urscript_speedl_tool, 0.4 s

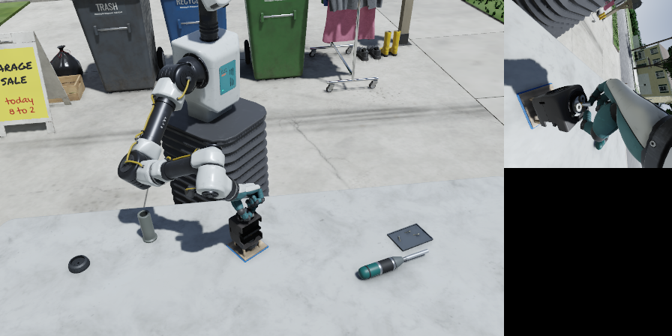R -43 852 955, 39 91 -16, 37 1 93, 3, tips 17 34 106, 18 60 107, 7 44 65, -10 42 58, -22 41 53. Base. Camera 1750, -3 58 81, 100 6 0

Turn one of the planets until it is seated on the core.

speedl(in_tool([0.002, -0.004, -0.001, 0.23, -0.01, 0.50]), a=5)
rq_move(255)
set_thumb([0.000, 0.000, 0.000])
set_index([0.000, 0.000, 0.000])
set_middle([0.000, 0.000, 0.000])
set_ring([0.000, 0.000, 0.000])
set_little([0.000, 0.000, 0.000])
set_base([0.000, 0.000, 0.000])
